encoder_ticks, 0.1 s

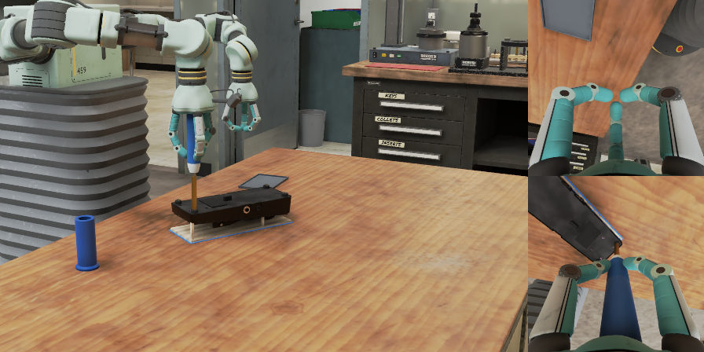R joints 103 35 -110 75 -106 96 -68, 589 -257 202, 1 -1 -100, -24 -97 0, 22, tips 0 -17 145, 18 9 146, -17 10 146. L joints 92 70 -104 124 -126 95 -104, 375 347 120, 1 0 -100, -64 -77 0, 12, tips 0 14 132, 12 -7 132, -12 -7 133. Torso joints 350. Base. Camera 1457 -1616 576, -44 86 -26, 89 46 0
3220,2444,796,2902,840,3144,1275,22,0,-17,145,18,9,146,-17,10,146,3089,2845,868,3461,620,3131,867,12,0,14,132,12,-7,132,-12,-7,133,350,0,0,2048

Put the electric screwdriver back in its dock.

3194,2444,792,2897,837,3126,1279,8,0,8,130,-14,-8,122,15,-8,122,3090,2841,869,3457,621,3132,867,12,0,14,132,12,-7,132,-12,-7,132,349,0,0,2048
